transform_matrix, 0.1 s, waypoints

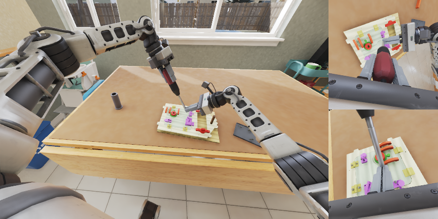R 562 56 77, 0 79 -61, 100 0 1, 1. L 561 157 230, 1 -50 -86, -42 -79 45, 34. Base. Head 20 42. Camera 119 28 459, 70 25 -67, 34 -94 0
right matrix: -0.005 1.000 0.004 0.562 0.614 0.000 0.789 0.056 0.789 0.006 -0.614 0.077; gripper: 0.001
left matrix: 0.909 -0.416 0.013 0.561 -0.354 -0.789 -0.502 0.157 0.220 0.452 -0.865 0.230; gripper: 0.034
base: 0.000 0.000 0.000
head: 0.342 0.732

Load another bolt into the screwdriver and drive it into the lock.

right matrix: -0.006 1.000 0.004 0.561 0.608 0.001 0.794 0.056 0.794 0.007 -0.608 0.079; gripper: 0.010
left matrix: 0.908 -0.418 0.011 0.561 -0.359 -0.794 -0.491 0.156 0.214 0.442 -0.871 0.230; gripper: 0.000
head: 0.339 0.732
